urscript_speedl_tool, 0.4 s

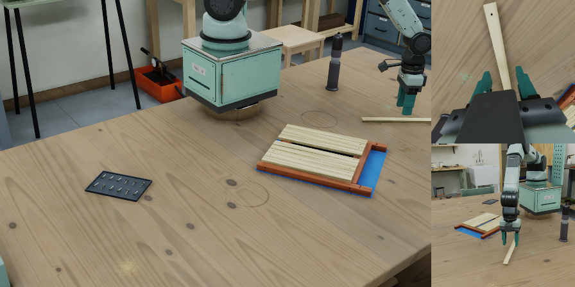R 606 726 1486, 0 100 0, -3 0 -100, 50. Camera 778, 0 50 87, 100 0 0

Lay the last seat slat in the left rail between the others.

speedl(in_tool([-0.007, 0.000, 0.032, 0.00, 0.00, 0.00]), a=5)
rq_move(152)
